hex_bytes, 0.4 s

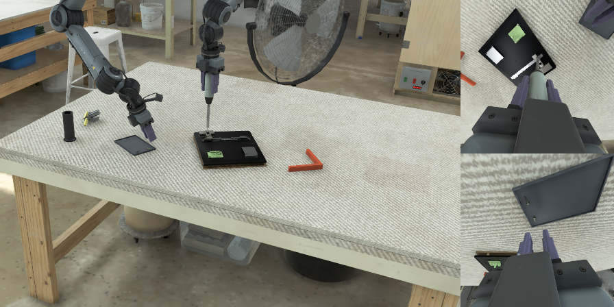R -254 846 1792, 31 93 21, -56 0 83, 24. L -39 661 1835, 1 100 1, -80 0 60, 35. Base. Camera 1663, 3 45 89, 100 -6 0

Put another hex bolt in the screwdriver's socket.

8387FC88B800800800E898007F687B800800800FED800800800
